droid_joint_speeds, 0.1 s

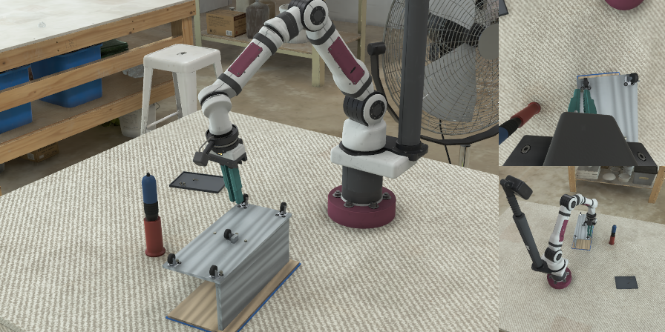R joints 18 29 98 -24 76 144, 343 -125 153, -21 1 -98, 4 100 0, 6. Camera 1475 824 887, -71 -57 -41, -61 79 -3

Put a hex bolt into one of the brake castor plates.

[-0.01, 0.02, 0.01, 0.01, -0.04, 0.02, 0.95]
